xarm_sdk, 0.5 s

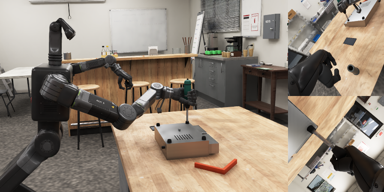R 729 -62 965, 63 -77 -11, 75 64 -17, 0, tips 37 65 102, 19 34 73, 5 33 73, -9 28 69, -21 28 68. L 419 434 965, 0 -1 -100, -87 49 0, 4, tips 17 -33 107, 18 -61 108, 6 -43 74, -10 -40 66, -21 -39 59. Base. Camera 179 -1571 1303, 17 97 -19, 98 -18 -4
right.set_servo_cartesian([728.8, -61.5, 965.0, -123.7, 78.3, -173.7])
right.set_gripper_position(0)
right.move_thumb(36.5, 65.3, 101.7)
right.move_index(19.5, 34.2, 73.0)
right.move_middle(5.1, 32.7, 72.6)
right.move_ring(-8.7, 28.0, 68.6)
right.move_little(-21.0, 27.6, 68.0)
left.set_servo_cartesian([419.1, 433.9, 964.5, -179.8, -0.3, -119.5])
left.set_gripper_position(33)
left.move_thumb(17.2, -33.3, 106.6)
left.move_index(18.3, -60.6, 108.3)
left.move_middle(6.1, -43.4, 74.1)
left.move_ring(-9.7, -40.1, 65.9)
left.move_little(-21.0, -39.3, 59.2)
base.move(0.0, 0.0, 0.0)

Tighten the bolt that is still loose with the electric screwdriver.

right.set_servo_cartesian([728.3, -62.0, 959.3, -120.6, 78.1, -170.8])
right.move_thumb(33.7, 71.4, 98.3)
right.move_index(22.3, 44.3, 53.0)
right.move_middle(4.7, 44.7, 55.6)
right.move_ring(-10.5, 43.8, 54.4)
right.move_little(-22.7, 40.5, 46.1)
left.set_servo_cartesian([419.4, 433.8, 964.4, -179.8, -0.3, -119.5])
left.set_gripper_position(32)
left.move_thumb(17.1, -33.4, 106.6)
left.move_index(18.2, -60.4, 108.2)
left.move_middle(5.9, -44.0, 73.4)
left.move_ring(-9.8, -40.1, 65.8)
left.move_little(-20.9, -39.5, 59.1)
base.move(0.1, -0.1, 0.0)
